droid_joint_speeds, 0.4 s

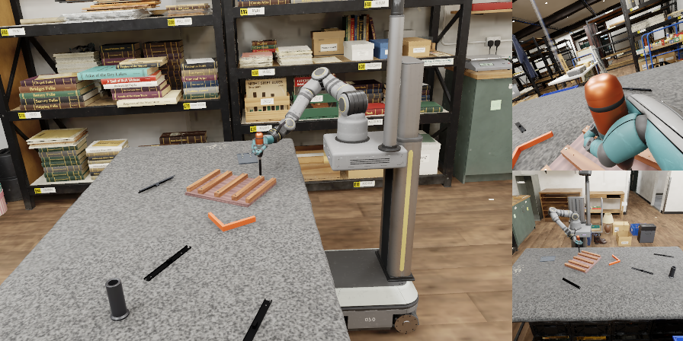R joints 73 71 63 131 -47 -19 34, 479 114 153, 16 89 -43, 99 -17 4, 0, tips 14 31 101, 17 38 104, 3 35 101. Torso joints 554. Base. Camera 423 1842 743, 4 -93 -36, -100 -2 -6

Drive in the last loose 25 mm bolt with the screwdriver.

[0.00, 0.01, -0.01, 0.00, -0.01, -0.01, -0.01, 1.00, 0.000, 0.000, 0.000, 0.000, 0.000, 0.000, 0.000, 0.000, 0.000, 0.000, 0.000, 0.000, 0.000]
